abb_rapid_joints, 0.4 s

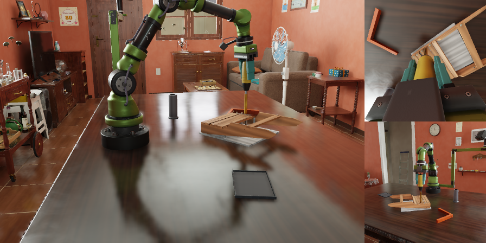R joints -12 27 4 79 -25 79 -20, 485 125 209, 13 1 -99, 25 -97 2, 37. Camera 73 -1130 382, 11 96 -27, 99 -12 -2
MoveAbsJ [-12.2,26.8,3.9,78.5,-25.4,79.0,-20.4], vmax, fine, tool0;
g_MoveTo 37.2;

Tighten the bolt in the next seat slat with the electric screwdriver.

MoveAbsJ [-12.2,27.3,4.0,77.8,-25.4,79.9,-20.7], vmax, fine, tool0;
g_MoveTo 27.1;
